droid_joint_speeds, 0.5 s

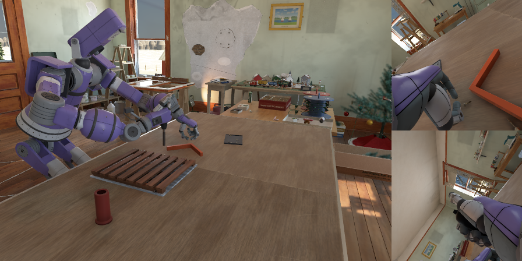R joints 106 61 -98 95 55 44 120, 573 -132 1007, -6 94 32, 99 3 10, 0, tips 66 95 79, 21 34 77, 5 29 64, -11 28 60. L joints 86 17 -55 85 19 -82 54, 643 47 781, 3 0 -100, -100 -9 -3, 0, tips 17 -36 107, 18 -58 108, 6 -44 74, -10 -40 66. Torso joints 321. Base. Camera 903 -1244 1237, -17 94 -29, 98 18 2

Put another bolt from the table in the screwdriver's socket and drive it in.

[0.00, 0.00, 0.00, 0.00, 0.00, 0.00, 0.00, 1.00, 0.000, 0.000, 0.000, 0.000, 0.000, 0.000, 0.000, 0.000, 0.000, 0.000, 0.000, 0.000, -0.01, -0.03, -0.01, -0.03, -0.03, 0.01, 0.01, 1.00, 0.000, 0.000, 0.000, 0.000, 0.000, 0.000, 0.000, 0.000, 0.000, 0.000, 0.000, 0.000, 0.000, 0.000, 0.000, 0.000]
